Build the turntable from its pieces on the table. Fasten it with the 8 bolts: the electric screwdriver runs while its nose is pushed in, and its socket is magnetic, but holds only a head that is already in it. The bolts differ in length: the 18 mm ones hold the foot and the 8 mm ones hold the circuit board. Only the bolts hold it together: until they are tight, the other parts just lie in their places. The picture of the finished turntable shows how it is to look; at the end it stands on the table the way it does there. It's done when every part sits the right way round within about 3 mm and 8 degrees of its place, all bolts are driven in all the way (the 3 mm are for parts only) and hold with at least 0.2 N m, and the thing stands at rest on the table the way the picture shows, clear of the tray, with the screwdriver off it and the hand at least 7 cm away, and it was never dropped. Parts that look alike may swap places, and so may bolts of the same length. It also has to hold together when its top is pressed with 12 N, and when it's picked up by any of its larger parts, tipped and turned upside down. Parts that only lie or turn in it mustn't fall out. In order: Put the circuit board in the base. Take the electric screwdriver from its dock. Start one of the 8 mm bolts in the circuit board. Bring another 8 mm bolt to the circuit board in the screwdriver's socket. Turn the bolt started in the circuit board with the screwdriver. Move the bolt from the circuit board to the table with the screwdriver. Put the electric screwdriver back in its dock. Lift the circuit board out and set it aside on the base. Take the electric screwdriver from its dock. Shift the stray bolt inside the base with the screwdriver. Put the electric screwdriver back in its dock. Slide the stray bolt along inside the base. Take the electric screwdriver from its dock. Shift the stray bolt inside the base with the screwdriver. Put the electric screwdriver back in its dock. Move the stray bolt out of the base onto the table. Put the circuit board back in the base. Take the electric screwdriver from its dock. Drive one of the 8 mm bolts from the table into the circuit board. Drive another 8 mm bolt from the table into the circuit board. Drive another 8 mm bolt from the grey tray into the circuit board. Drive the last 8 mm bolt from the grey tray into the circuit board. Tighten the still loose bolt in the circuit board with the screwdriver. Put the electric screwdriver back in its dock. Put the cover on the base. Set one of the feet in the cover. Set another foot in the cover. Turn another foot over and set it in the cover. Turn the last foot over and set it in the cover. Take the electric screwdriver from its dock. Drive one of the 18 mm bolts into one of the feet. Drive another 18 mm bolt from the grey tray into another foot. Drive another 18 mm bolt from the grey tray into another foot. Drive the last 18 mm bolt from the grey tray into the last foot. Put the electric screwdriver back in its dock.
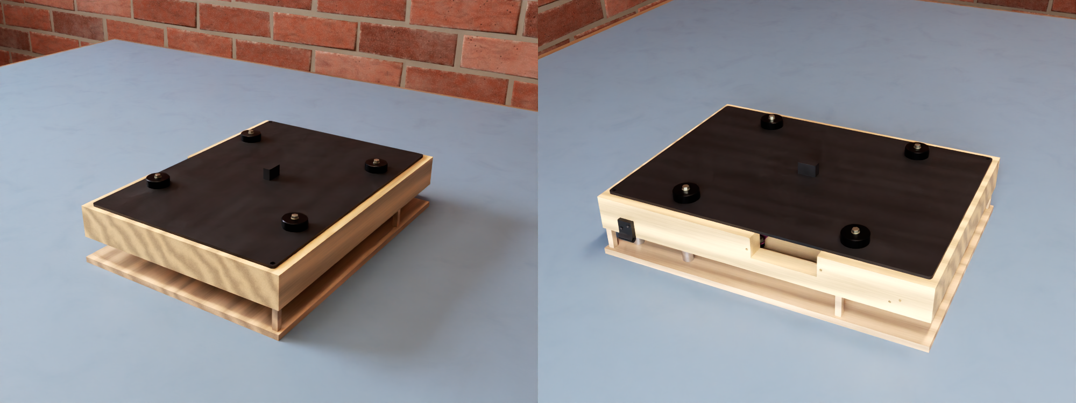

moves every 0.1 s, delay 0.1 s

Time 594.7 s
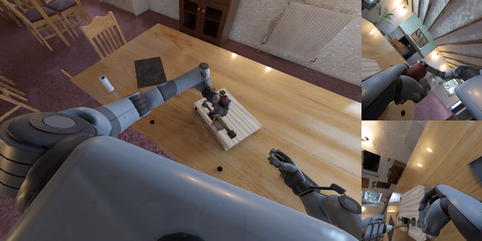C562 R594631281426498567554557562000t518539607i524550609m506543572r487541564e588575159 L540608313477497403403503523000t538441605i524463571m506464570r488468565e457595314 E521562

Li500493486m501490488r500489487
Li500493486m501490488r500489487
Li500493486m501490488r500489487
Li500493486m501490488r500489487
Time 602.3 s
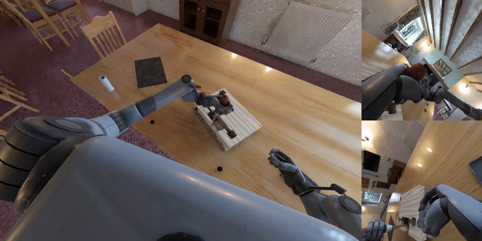C562 R594631281426498567554557562000t518539607i524550609m506543572r487541564e588575159 L550608314543497410410503457000t538441605i524463571m506464570r488468565e433606299 E521562

L507501505499481500500i500493486m501490488r500489487e483505485
R500500500 L506501505500481500500i500493486m501490488r500489487
L506501505500481500500i500493486m501490488r500489487
L505501505500482500500i500493486m501490488r500489487
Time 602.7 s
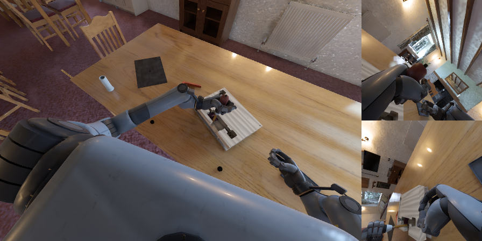C562 R594630281426498567554557562000t518539607i524550609m506543572r487541564e588575159 L554607316566496425425503434000t538441605i524463571m506464570r488468565e426608293 E521562

L503501503500489500500i500493486m501490488r500489487
Li500493486m501490488r500489487
L500501501i500493486m501490489r500489487
Li500493486m501490489r500489487
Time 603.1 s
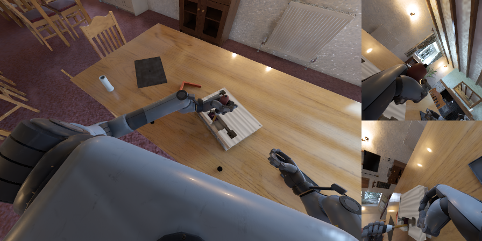C562 R594630281426498567554557562000t518539607i524550609m506543572r487541564e588575159 L555607317573496431431503427000t538441605i524463571m506464570r488468565e425608291 E521562

Li500493486m501490488r500489487
Li500493486m501490488r500489487
Li500493486m501490488r500489487
Li500493486m501490488r500489487
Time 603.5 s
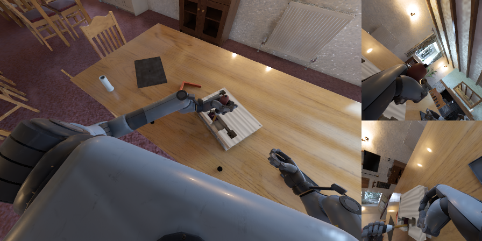C562 R594630281426498567554557562000t518539607i524550609m506543572r487541564e588575159 L555607317573496431431503427000t538441605i524463571m506464570r488468565e425608291 E521562

Li500493486m501490488r500489487
Li500493486m501490488r500489487
Li500493486m501490488r500489487
Li500493486m501490488r500489487
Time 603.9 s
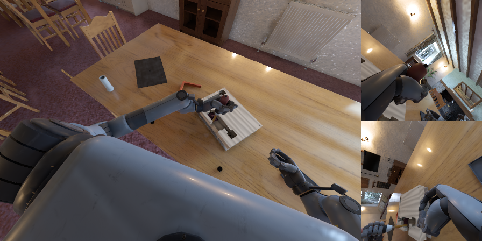C562 R594630281426498567554557562000t518539607i524550609m506543572r487541564e588575159 L555607317573496431431503427000t538441605i524463571m506464570r488468565e425608291 E521562

Li500493486m501490488r500489487
Li500493486m501490488r500489487
Li500493486m501490488r500489487
Li500493486m501490488r500489487
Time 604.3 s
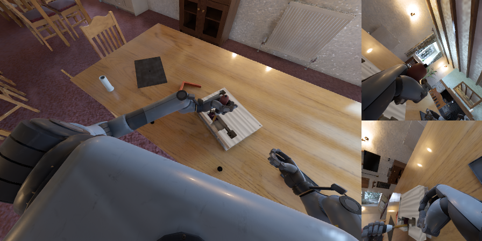C562 R594630281426498567554557562000t518539607i524550609m506543572r487541564e588575159 L555607317573496431431503427000t538441605i524463571m506464570r488468565e425608291 E521562

Li500493486m501490488r500489487
Li500493486m501490488r500489487
Li500493486m501490488r500489487
Li500493486m501490488r500489487
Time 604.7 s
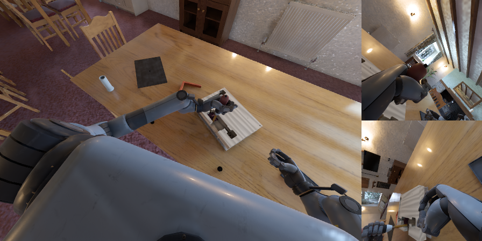C562 R594630281426498567554557562000t518539607i524550609m506543572r487541564e588575159 L555607317573496431431503427000t538441605i524463571m506464570r488468565e425608291 E521562

Li500493486m501490488r500489487
Li500493486m501490488r500489487
Li500493486m501490488r500489487
Li500493486m501490488r500489487
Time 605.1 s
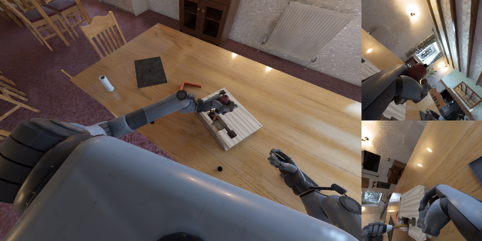C562 R594630281426498567554557562000t518539607i524550609m506543572r487541564e588575159 L555607317573496431431503427000t538441605i524463571m506464570r488468565e425608291 E521562

Li500493486m501490488r500489487
Li500493486m501490488r500489487
Li500493486m501490488r500489487
Li500493486m501490488r500489487
Li500493486m501490488r500489487
Li500493486m501490488r500489487
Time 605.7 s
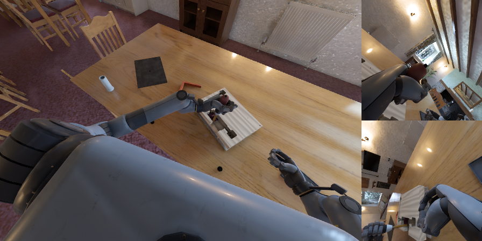C562 R594630281426498567554557562000t518539607i524550609m506543572r487541564e588575159 L555607317573496431431503427000t538441605i524463571m506464570r488468565e425608291 E521562

Li500493486m501490488r500489487
Li500493486m501490488r500489487
Li500493486m501490488r500489487
Li500493486m501490488r500489487
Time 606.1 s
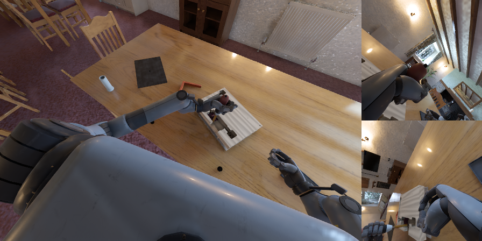C562 R594630281426498567554557562000t518539607i524550609m506543572r487541564e588575159 L555607317573496431431503427000t538441605i524463571m506464570r488468565e425608291 E521562

Li500493486m501490488r500489487
Li500493486m501490488r500489487
Li500493486m501490488r500489487
Li500493486m501490488r500489487
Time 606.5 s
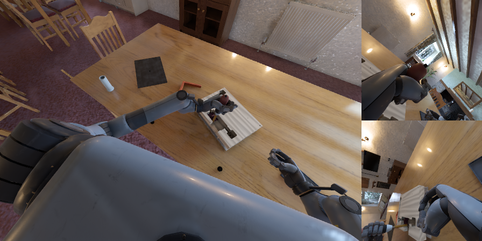C562 R594630281426498567554557562000t518539607i524550609m506543572r487541564e588575159 L555607317573496431431503427000t538441605i524463571m506464570r488468565e425608291 E521562

Li500493486m501490488r500489487
Li500493486m501490488r500489487
Li500493486m501490488r500489487
Li500493486m501490488r500489487
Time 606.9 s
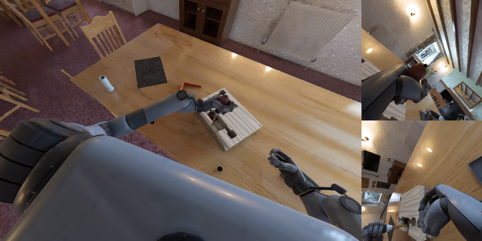C562 R594630281426498567554557562000t518539607i524550609m506543572r487541564e588575159 L555607317573496431431503427000t538441605i524463571m506464570r488468565e425608291 E521562

Li500493486m501490488r500489487
Li500493486m501490488r500489487
Li500493486m501490488r500489487
Li500493486m501490488r500489487
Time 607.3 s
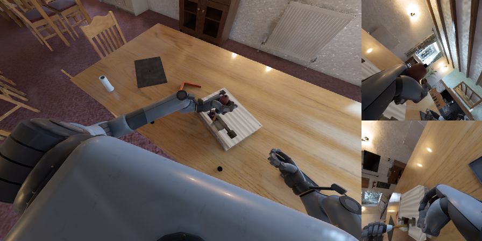C562 R594630281426498567554557562000t518539607i524550609m506543572r487541564e588575159 L555607317573496431431503427000t538441605i524463571m506464570r488468565e425608291 E521562

Li500493486m501490488r500489487
Li500493486m501490488r500489487
Li500493486m501490488r500489487
Li500493486m501490488r500489487
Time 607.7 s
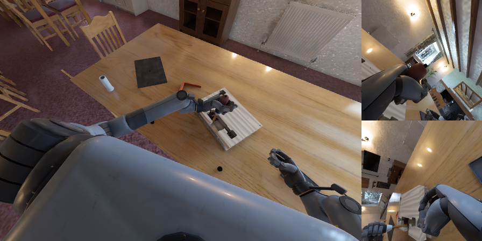C562 R594630281426498567554557562000t518539607i524550609m506543572r487541564e588575159 L555607317573496431431503427000t538441605i524463571m506464570r488468565e425608291 E521562

Li500493486m501490488r500489487
Li500493486m501490488r500489487
Li500493486m501490488r500489487
Li500493486m501490488r500489487
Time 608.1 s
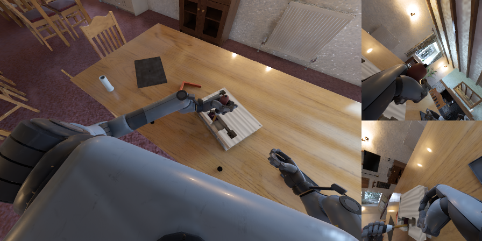C562 R594630281426498567554557562000t518539607i524550609m506543572r487541564e588575159 L555607317573496431431503427000t538441605i524463571m506464570r488468565e425608291 E521562

Li500493486m501490488r500489487
Li500493486m501490488r500489487
Li500493486m501490488r500489487
Li500493486m501490488r500489487
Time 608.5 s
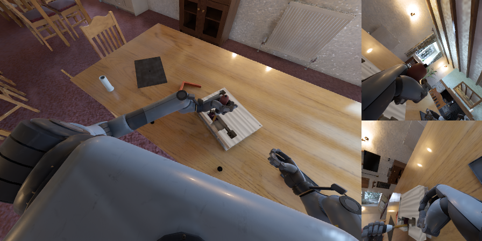C562 R594630281426498567554557562000t518539607i524550609m506543572r487541564e588575159 L555607317573496431431503427000t538441605i524463571m506464570r488468565e425608291 E521562

Li500493486m501490488r500489487
Li500493486m501490488r500489487
Li500493486m501490488r500489487
Li500493486m501490488r500489487
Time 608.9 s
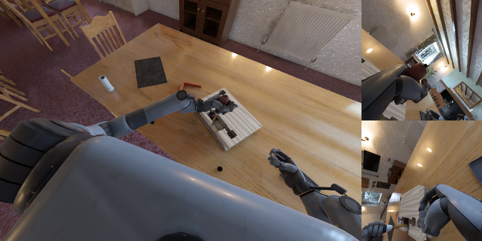C562 R594630281426498567554557562000t518539607i524550609m506543572r487541564e588575159 L555607317573496431431503427000t538441605i524463571m506464570r488468565e425608291 E521562

Li500493486m501490488r500489487
Li500493486m501490488r500489487
Li500493486m501490488r500489487
Li500493486m501490488r500489487
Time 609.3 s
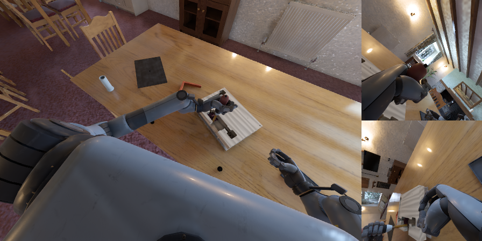C562 R594630281426498567554557562000t518539607i524550609m506543572r487541564e588575159 L555607317573496431431503427000t538441605i524463571m506464570r488468565e425608291 E521562

Li500493486m501490488r500489487
Li500493486m501490488r500489487
Li500493486m501490488r500489487
Li500493486m501490488r500489487
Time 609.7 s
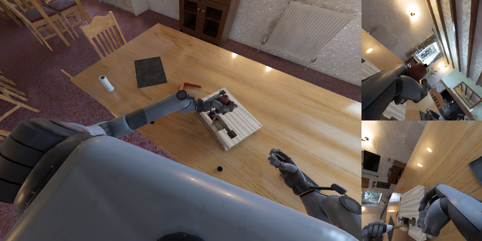C562 R594630281426498567554557562000t518539607i524550609m506543572r487541564e588575159 L555607317573496431431503427000t538441605i524463571m506464570r488468565e425608291 E521562

Li500493486m501490488r500489487
Li500493486m501490488r500489487
Li500493486m501490488r500489487
Li500493486m501490488r500489487
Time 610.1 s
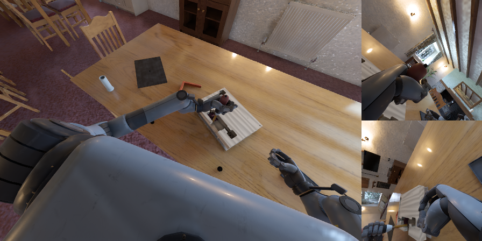C562 R594630281426498567554557562000t518539607i524550609m506543572r487541564e588575159 L555607317573496431431503427000t538441605i524463571m506464570r488468565e425608291 E521562

Li500493486m501490488r500489487
Li500493486m501490488r500489487
Li500493486m501490488r500489487
Li500493486m501490488r500489487
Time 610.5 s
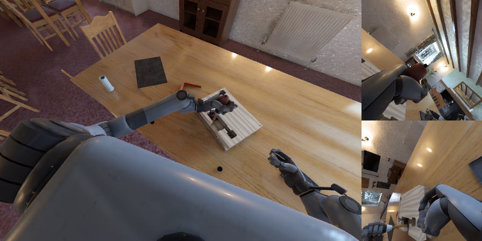C562 R594630281426498567554557562000t518539607i524550609m506543572r487541564e588575159 L555607317573496431431503427000t538441605i524463571m506464570r488468565e425608291 E521562

Li500492486m501490488r500489487
Li500492486m501490488r500489487
Li500493486m501490488r500489487
Li500493486m501490488r500489487
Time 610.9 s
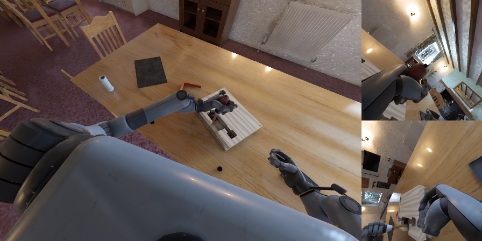C562 R594630281426498567554557562000t518539607i524550609m506543572r487541564e588575159 L555607317573496431431503427000t538441605i524463571m506464570r488468565e425608291 E521562

Li500493486m501490488r500489487
Li500493486m501490488r500489487
Li500493486m501490488r500489487
Li500493486m501490488r500489487
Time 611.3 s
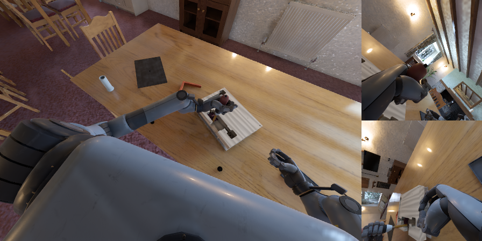C562 R594630281426498567554557562000t518539607i524550609m506543572r487541564e588575159 L555607317573496431431503427000t538441605i524463571m506464570r488468565e425608291 E521562

Li500493486m501490488r500489487
Li500493486m501490488r500489487
Li500493486m501490488r500489487
Li500493486m501490488r500489487
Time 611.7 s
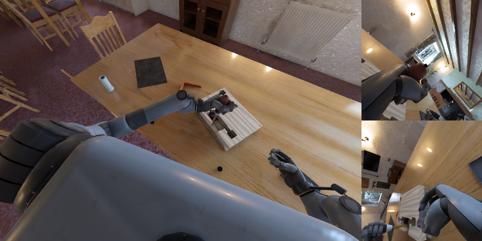C562 R594630281426498567554557562000t518539607i524550609m506543572r487541564e588575159 L555607317573496431431503427000t538441605i524463571m506464570r488468565e425608291 E521562

Li500493486m501490488r500489487
Li500493486m501490488r500489487
Li500493486m501490488r500489487
Li500493486m501490488r500489487
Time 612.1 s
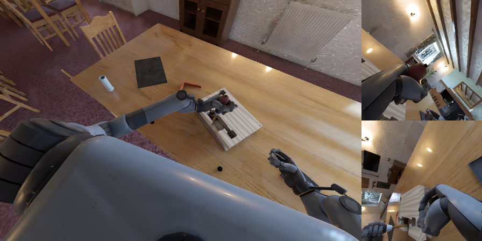C562 R594630281426498567554557562000t518539607i524550609m506543572r487541564e588575159 L555607317573496431431503427000t538441605i524463571m506464570r488468565e425608291 E521562

Li500493486m501490488r500489487
Li500492486m501490488r500489487
Li500492486m501490488r500489487
Li500493486m501490488r500489487
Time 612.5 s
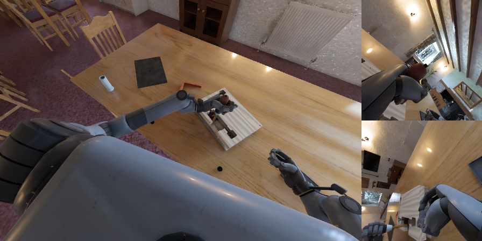C562 R594630281426498567554557562000t518539607i524550609m506543572r487541564e588575159 L555607317573496431431503427000t538441605i524463571m506464570r488468565e425608291 E521562

Li500493486m501490488r500489487
Li500493486m501490488r500489487
Li500493486m501490488r500489487
Li500493486m501490488r500489487
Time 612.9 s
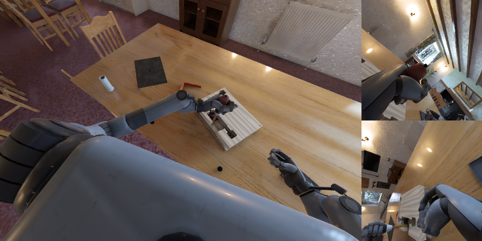C562 R594630281426498567554557562000t518539607i524550609m506543572r487541564e588575159 L555607317573496431431503427000t538441605i524463571m506464570r488468565e425608291 E521562

Li500492486m501490488r500489487
L500500501500499500500i500492486m501490488r500489487
L501500502500494500500i500493486m501490488r500489487
L503500504500489500500i500493486m501490488r500489487
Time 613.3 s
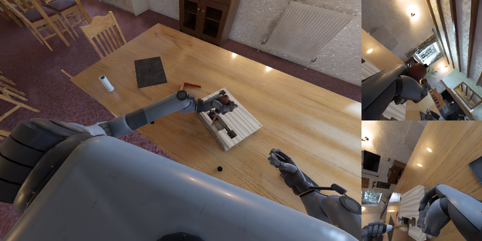C562 R594630281426498567554557562000t518539607i524550609m506543572r487541564e588575159 L555607317575496434434503425000t538441605i524463571m506464570r488468565e424608290 E521562

L503500505500486500500i500493486m501490488r500489487
L504500505500486500500i500493486m501490488r500489487e489486514
L505499504500486499500i500493486m501490488r500489487
L503499504500486499500i500493486m501490488r500489487
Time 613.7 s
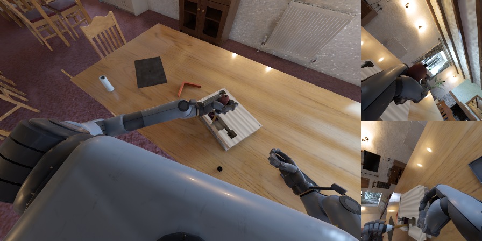C562 R594631281426498567554557562000t518539607i524550609m506543572r487541564e588575159 L558607320587496451451504413000t538441605i524463571m506464570r488468565e420601298 E521562

L501499506500486499500i500493486m501490488r500489487
L502500506500486500500i500493486m501490488r500489487
L502500503500491501500i500493486m501490488r500489487
Li500493486m501490488r500489487
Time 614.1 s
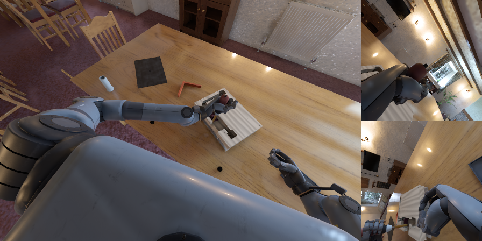C562 R594631281426498567554557562000t518539607i524550609m506543572r487541564e588575159 L558607323595496468469503405000t538441605i524463571m506464570r488468565e420591309 E521562

L500500500i500493486m501490488r500489487
Li500493486m501490488r500489487
Li500493486m501490488r500489487
Li500493486m501490488r500489487
